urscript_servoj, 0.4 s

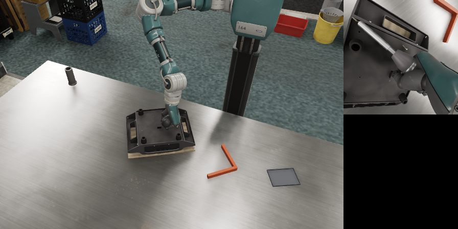R joints 97 39 -128 92 77 -49 -44, 582 -220 103, 37 -60 -71, -2 75 -66, 0, tips 36 64 102, 19 34 73, 6 33 72, -9 28 69, -21 28 68. Torso joints 727. Base. Camera 1330 145 1010, -65 -27 -71, -39 92 1
servoj([1.6977, 0.6799, -2.2303, 1.6104, 1.3427, -0.8523, -0.7638])
rq_move(255)
set_thumb([0.036, 0.064, 0.102])
set_index([0.019, 0.034, 0.073])
set_middle([0.006, 0.033, 0.072])
set_ring([-0.009, 0.028, 0.069])
set_little([-0.021, 0.028, 0.068])
set_torso([0.727])
set_base([0.000, 0.000, 0.0000])

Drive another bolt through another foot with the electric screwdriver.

servoj([1.6615, 0.5557, -2.2371, 1.5974, 1.1430, -1.1356, -0.4579])
set_thumb([0.034, 0.066, 0.102])
set_index([0.021, 0.043, 0.055])
set_middle([0.006, 0.043, 0.057])
set_ring([-0.010, 0.040, 0.051])
set_little([-0.023, 0.041, 0.048])
set_torso([0.734])
